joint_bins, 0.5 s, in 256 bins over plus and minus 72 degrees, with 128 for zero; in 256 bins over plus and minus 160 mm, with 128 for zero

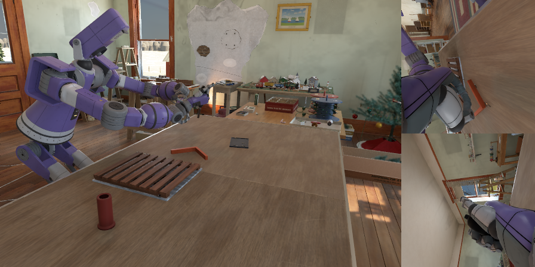R joints 101 14 -81 71 93 35 97, 678 115 1072, 9 73 67, 99 -2 -12, 0, tips 66 95 79, 21 34 77, 5 29 64, -11 28 61. L joints 88 52 -53 95 109 -60 -129, 583 128 865, 70 -44 -57, 63 75 20, 0, tips 18 -42 105, 19 -51 107, 6 -45 63, -10 -43 56. Torso joints 322. Base. Camera 903 -1244 1237, -17 94 -29, 98 18 2

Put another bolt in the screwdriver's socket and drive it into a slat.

130 130 129 129 128 125 129 0 128 128 128 128 128 128 128 128 128 128 128 128 128 128 128 128 128 128 128 0 128 128 128 128 128 128 128 128 128 128 128 128 128 128 128 128
